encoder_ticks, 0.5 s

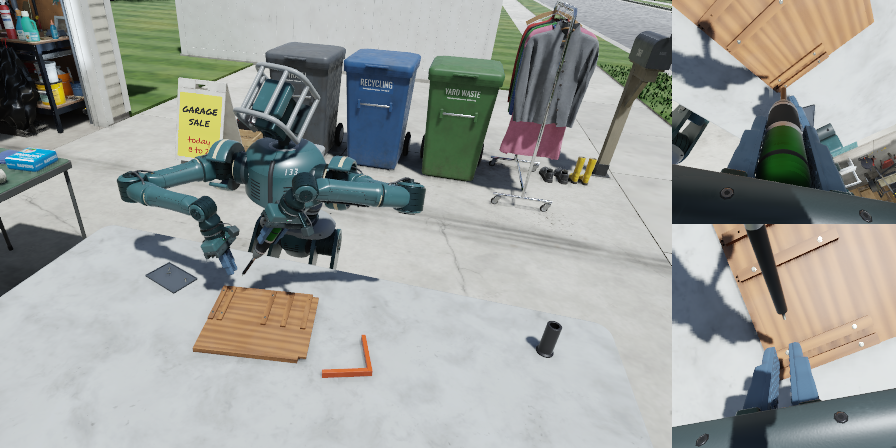R joints 90 37 -87 116 -85 73 -11, 387 -35 112, 0 35 -94, 100 0 0, 12. L joints 114 50 -92 112 -55 72 -71, 396 96 255, 0 -51 -86, 74 -58 34, 35. Torso joints 277. Base. Camera 1360 533 930, -83 -21 -51, -27 96 4
3068,2465,1062,3366,1081,2877,1921,12,3341,2621,1004,3320,1419,2870,1242,35,277,0,0,2048

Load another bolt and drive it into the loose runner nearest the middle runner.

3020,2395,1072,3334,1036,2786,1953,0,3379,2515,966,3179,1326,3100,941,0,277,0,0,2048
